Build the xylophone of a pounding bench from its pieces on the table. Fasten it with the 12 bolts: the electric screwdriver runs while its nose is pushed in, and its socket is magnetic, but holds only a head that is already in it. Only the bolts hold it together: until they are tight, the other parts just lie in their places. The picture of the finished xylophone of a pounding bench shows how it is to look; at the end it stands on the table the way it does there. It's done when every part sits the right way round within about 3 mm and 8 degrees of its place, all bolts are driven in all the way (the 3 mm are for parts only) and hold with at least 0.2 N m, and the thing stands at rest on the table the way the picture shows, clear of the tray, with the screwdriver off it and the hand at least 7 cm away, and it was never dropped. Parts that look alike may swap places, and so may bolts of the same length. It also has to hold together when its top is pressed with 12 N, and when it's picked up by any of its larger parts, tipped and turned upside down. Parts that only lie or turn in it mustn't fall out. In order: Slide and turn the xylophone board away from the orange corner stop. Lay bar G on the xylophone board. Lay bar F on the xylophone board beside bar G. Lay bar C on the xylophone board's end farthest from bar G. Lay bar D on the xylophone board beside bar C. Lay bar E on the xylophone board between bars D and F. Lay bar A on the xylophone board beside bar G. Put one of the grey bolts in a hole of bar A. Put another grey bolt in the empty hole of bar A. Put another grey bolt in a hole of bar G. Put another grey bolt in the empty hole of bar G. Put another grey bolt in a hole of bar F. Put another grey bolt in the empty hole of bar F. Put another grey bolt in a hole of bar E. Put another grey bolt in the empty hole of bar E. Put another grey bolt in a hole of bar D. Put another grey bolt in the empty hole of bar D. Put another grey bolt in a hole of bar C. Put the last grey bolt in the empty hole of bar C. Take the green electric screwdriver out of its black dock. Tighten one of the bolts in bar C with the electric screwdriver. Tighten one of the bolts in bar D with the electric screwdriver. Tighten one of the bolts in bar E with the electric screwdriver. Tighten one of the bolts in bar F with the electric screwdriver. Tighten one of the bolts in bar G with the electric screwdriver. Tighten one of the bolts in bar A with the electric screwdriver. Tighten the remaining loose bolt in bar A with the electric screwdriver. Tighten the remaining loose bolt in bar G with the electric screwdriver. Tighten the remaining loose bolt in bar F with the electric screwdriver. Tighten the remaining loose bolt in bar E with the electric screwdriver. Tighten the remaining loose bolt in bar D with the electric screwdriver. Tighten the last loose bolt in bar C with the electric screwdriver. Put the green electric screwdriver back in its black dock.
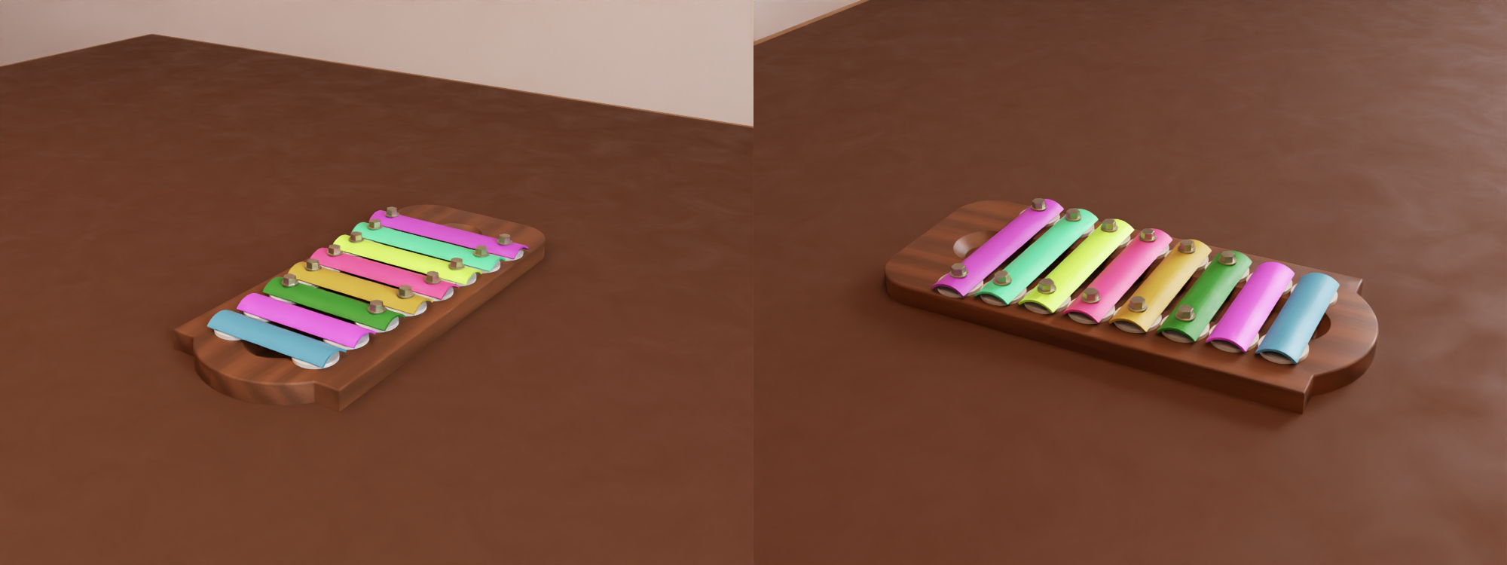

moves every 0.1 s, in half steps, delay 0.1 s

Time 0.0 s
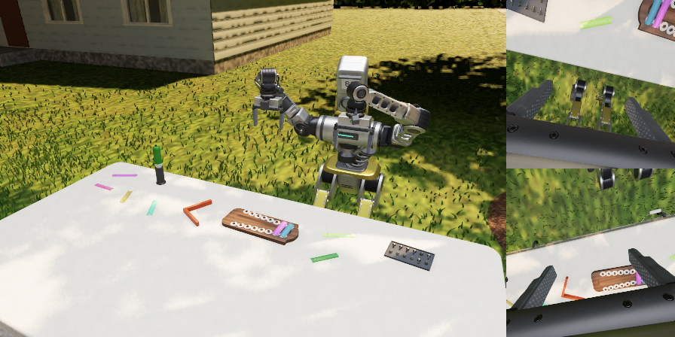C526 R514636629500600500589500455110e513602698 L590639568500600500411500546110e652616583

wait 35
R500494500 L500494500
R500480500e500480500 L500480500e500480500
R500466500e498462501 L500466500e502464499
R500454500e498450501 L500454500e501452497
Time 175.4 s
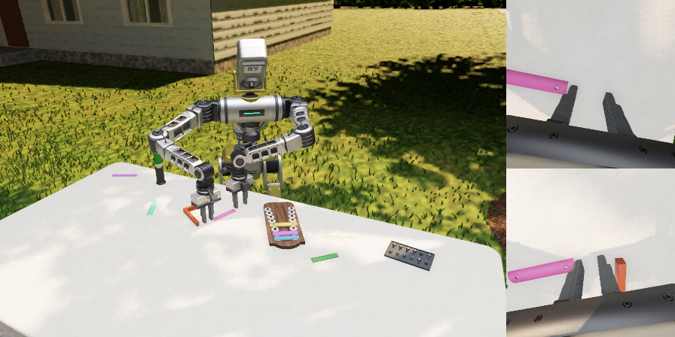C526 R451711563500600499425500434022e400644612 L483712591500600500576499565040e550640610

R500506500 L498508496
R504502502 L498504496500500500500
R506500505 L494502495
R505500507 L494500495
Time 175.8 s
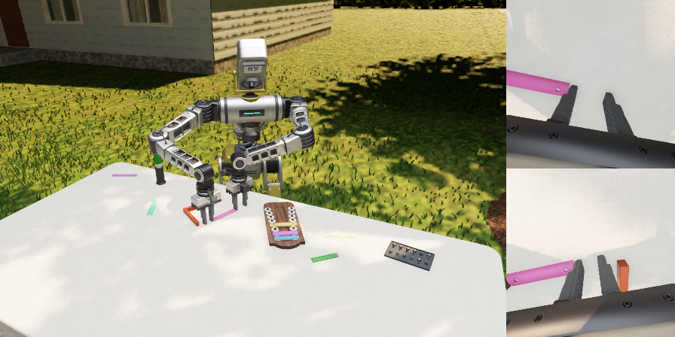C526 R451712563501600499424500435022e400644612 L482713590500600500576500565040e550640610

R507500507 L494498495
R509502507 L493498493
R509502507 L491498493
hold
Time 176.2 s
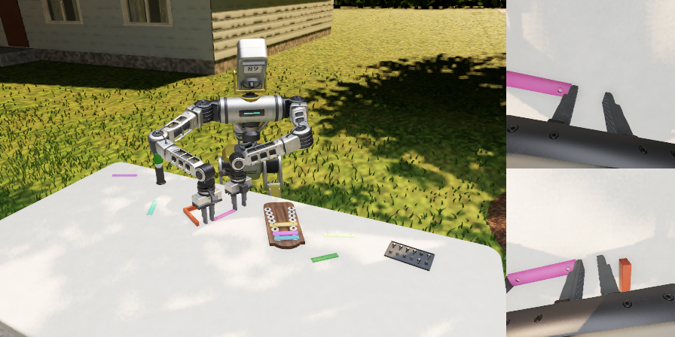C526 R452712564500600498424499435021e400644612 L482713590501600501576499565039e548641610

R509502507502498498500
L493500493
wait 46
R511498507 L493494493
R511490509 L493484493
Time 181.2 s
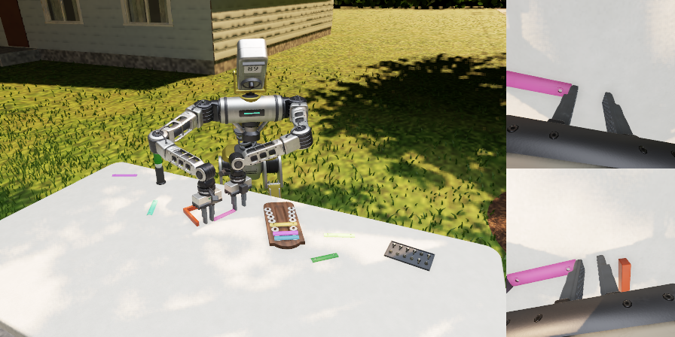C526 R452712564499600498424498435021e400644612 L482713590501600501576499565039e548640610

R511472509 L495470493
R511454509 L497454492
R520458506502502496500 L505456488498504504500
R532476503502508496500 L522472480498508504500
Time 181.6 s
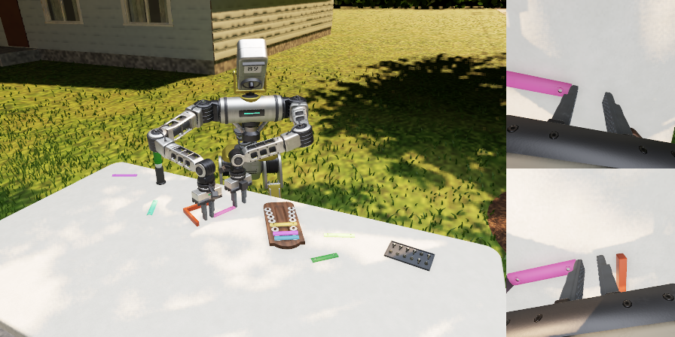C526 R452705564499600498424498435020e399641612 L482706590501600501576498565039e550636610

R550490501504512496500 L541486474498512504500
R564496500504516496500 L555490467498518504500
R570498501502518496500 L564492464498520504500
R572498501502518496500e549498475 L566494460498520504500
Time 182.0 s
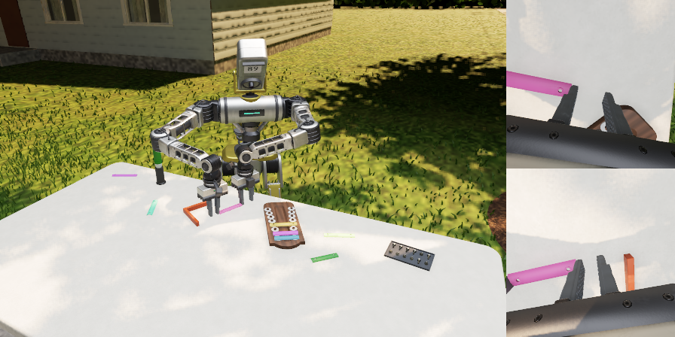C526 R461703562499600498417498444020e407641607 L494703585502600501583498556039e561635610

R572498499502520496500 L566494460498520504500e551490509
R573496495502520496500 L564490460498522504500
R573496495500518496500 L564488462498522504500
R575500497500518496500 L566492462498520504500
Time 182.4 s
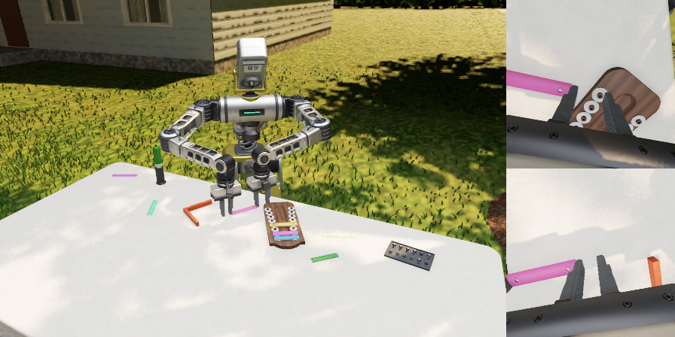C526 R474702560498600499409498458021e418640603 L510702578502600501591498542039e572633612

R577496497501518494500 L566494462498520504500
R574494499501520494500 L562498462498522504500
R574496499500520496500 L560498460498522504500
R577498497500520496500 L560496460498520504500
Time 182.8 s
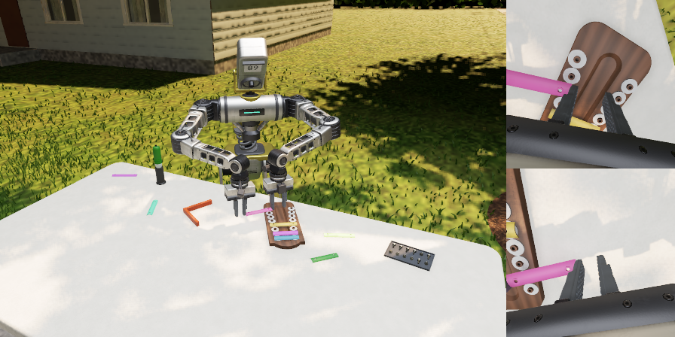C526 R487702559498600498404498473021e431640600 L525702570501600501596498527039e580633615

R577500495500518496500 L560496460498520504500
R575498495500518496500 L560498462498522504500
R570498499500516496500 L551500467498520504500
R560500500500514496500 L539502474500514504500
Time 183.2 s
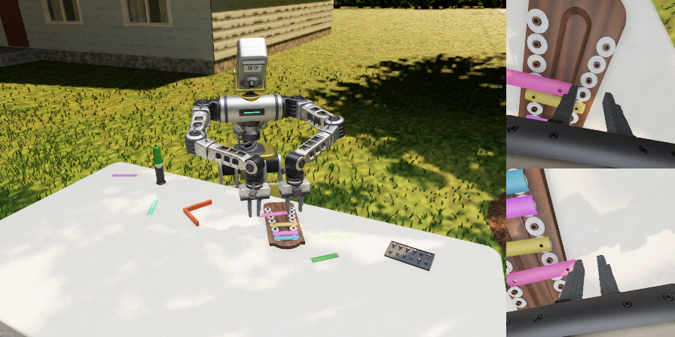C526 R502702557498600499401497490021e445640600 L542702561501600501599499510039e584633617

R544508502501508494500 L522508482500510504500
R528518503501504494500 L505518490
R516520504 L494520497
R512514503 L490514501
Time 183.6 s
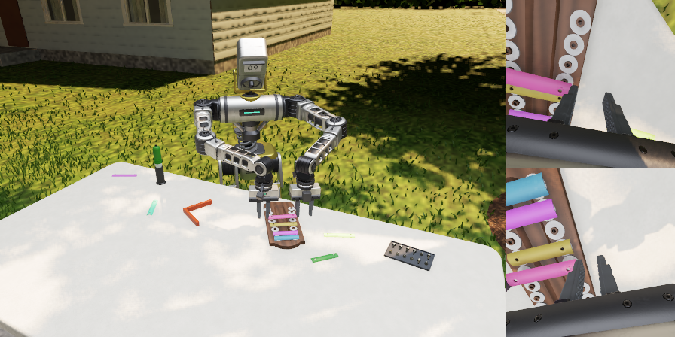C526 R507705557498600499400498495021e451642601 L546705559501600501600499506039e585635618

R510508503 L488506501
L488502501
hold
hold
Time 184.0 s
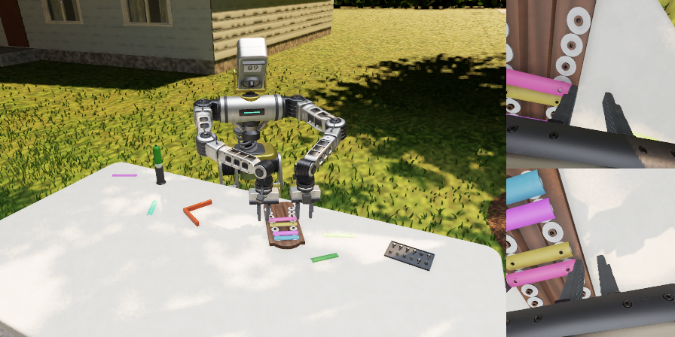C526 R506706557498600499400498495021e451643601 L546706559501600501600499506039e585636618

R512498503
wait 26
R510500505500498498500 L486502501
R510502505500498500500 L486506503497500506500
R510502505500498500500 L485508505
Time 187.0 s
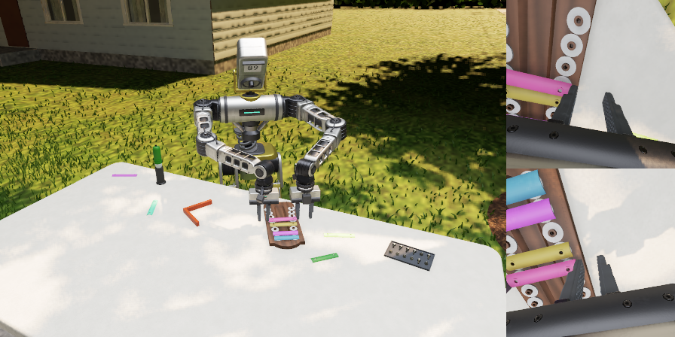C526 R506707557497600499400497494021e451643601 L546707559501600500600499506039e585636618

R511502507 L487506505499500506500
R509502507500498498500 L488504503499502506500
L488502503
L488500501499500506500
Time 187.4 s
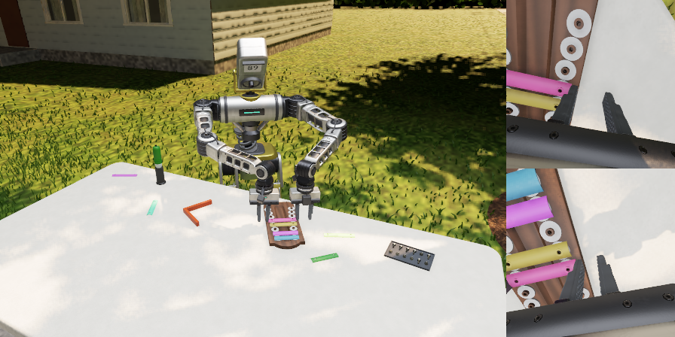C526 R506707557496600498400496494021e451643601 L546709560499600500600501506039e586637619

hold
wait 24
L490498501
L492498499
R510498503 L494498499
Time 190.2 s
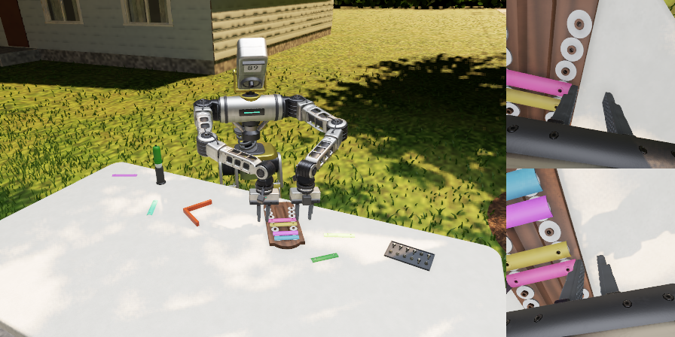C526 R506707557496600498400496494021e451643601 L546709560498600500600502506039e586637619

R508498503 L494498501
R504498502 L496498502
L498498500
R500498500 L500498498
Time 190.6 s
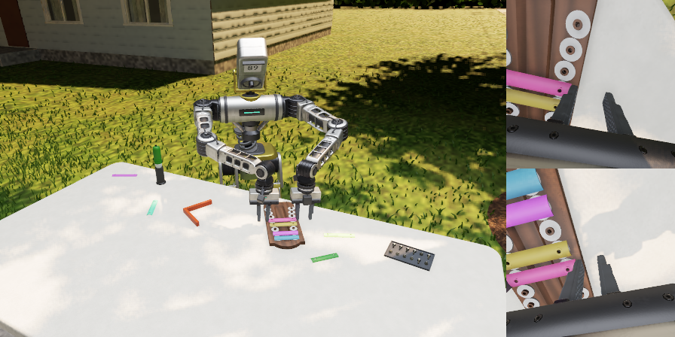C526 R506707557496600498400496494022e451643601 L546709560497600500600503506040e587637619

R496500500 L502498498
R494500499 L504498500
R494500499500500500500 L508500501
L506500501
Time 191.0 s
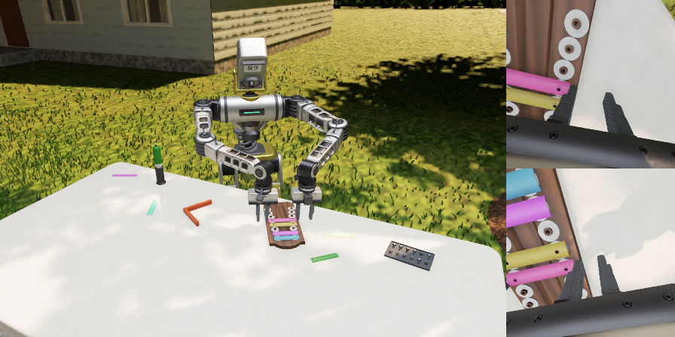C526 R505707557497600498400497493022e449643601 L547708560497600500600503506040e587637619

hold
hold
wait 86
R498492500 L500492502
R498482500 L500482502
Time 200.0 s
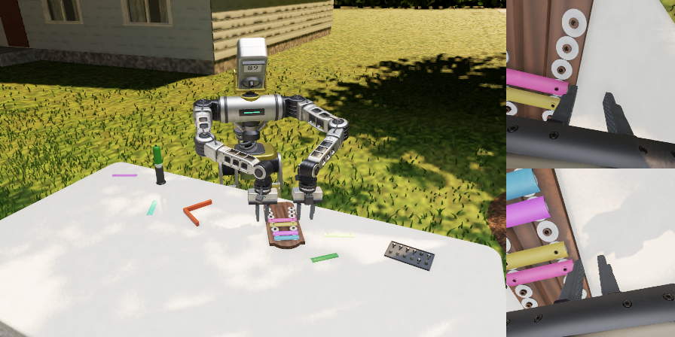C526 R505707557497600498400497493022e449643600 L547708561497600500600503506040e588637620

R500464502 L498470500
R499448506 L496464498
R498448522 L498472498
R498462544
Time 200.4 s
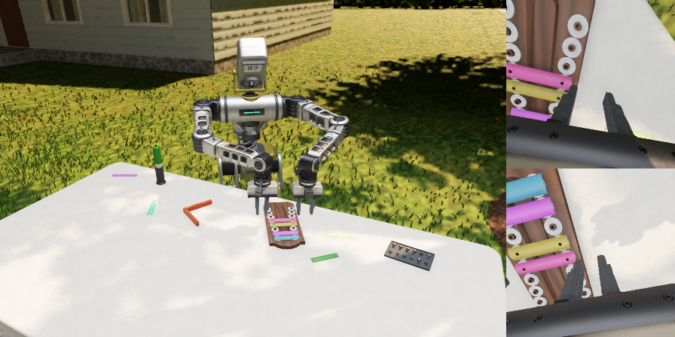C526 R505697560497600498400497493022e446638599 L547701560497600500600503506040e588634620

R496468566
R494466582
R495466592 L500500500
R497468596
